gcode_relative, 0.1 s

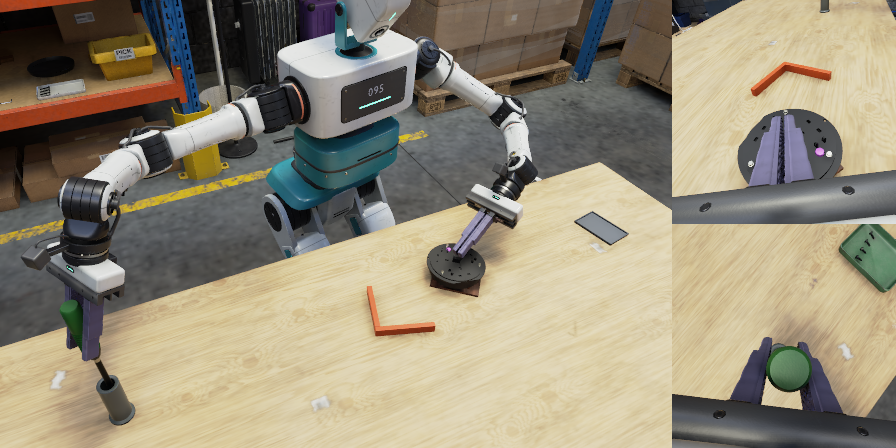R 357 -795 221, 12 -35 -93, -95 -32 -1, 30. L 480 -1 77, 13 -89 -44, -99 -14 -1, 3. Base. Camera 1021 -776 927, -61 46 -65, 60 80 0

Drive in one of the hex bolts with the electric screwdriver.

T1 G91 G1 X1.0 Y13.7 Z6.6 A0.3 B0.6 C2.0 S0.0
T2 G91 G1 X0.0 Y0.0 Z0.0 A0.0 B0.0 C0.0 S6.6
